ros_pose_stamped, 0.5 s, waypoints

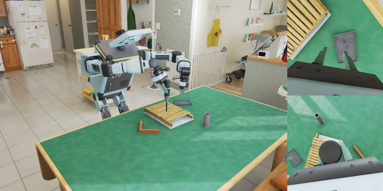R 694 -6 265, 45 22 -86, 43 -90 0, 36. L 524 333 93, -1 -13 -99, -52 85 -11, 50. Base. Camera 1716 -1017 804, -73 57 -37, 62 78 0
right_pose: {position: {x: 0.6944, y: -0.0057, z: 0.2652}, orientation: {x: -0.942, y: -0.210, z: -0.254, w: 0.059}}
right_gripper: {position: 0.0365}
left_pose: {position: {x: 0.5243, y: 0.3326, z: 0.0931}, orientation: {x: 0.267, y: -0.961, z: 0.063, w: 0.021}}
left_gripper: {position: 0.0500}
base: {forward: 0.0000, left: 0.0000, turn_left: 0.000}

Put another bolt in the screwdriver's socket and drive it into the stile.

right_pose: {position: {x: 0.6939, y: -0.0057, z: 0.2663}, orientation: {x: -0.942, y: -0.209, z: -0.255, w: 0.059}}
right_gripper: {position: 0.0264}
left_pose: {position: {x: 0.5038, y: 0.3776, z: 0.0373}, orientation: {x: 0.196, y: -0.981, z: 0.001, w: -0.001}}
base: {forward: -0.0001, left: 0.0001, turn_left: 0.000}
